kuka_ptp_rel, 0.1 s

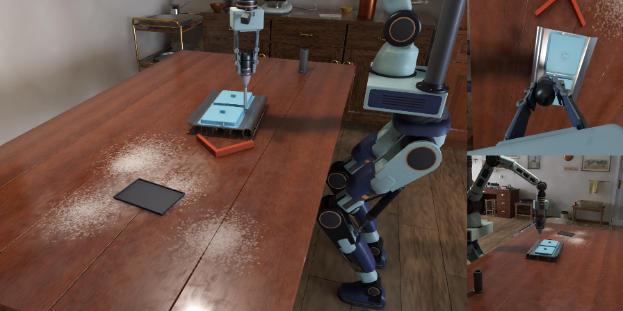R joints -1 25 24 101 -12 57 -91, 484 161 192, 1 -1 -100, 85 52 0, 36. Torso joints 306. Base. Camera 98 1337 554, 30 -82 -49, -94 -34 0

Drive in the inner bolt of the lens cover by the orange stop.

PTP_REL {A1 0.01, A2 0.00, A3 0.04, A4 0.00, A5 0.00, A6 0.04, A7 -0.26}
GRIP(26.3)
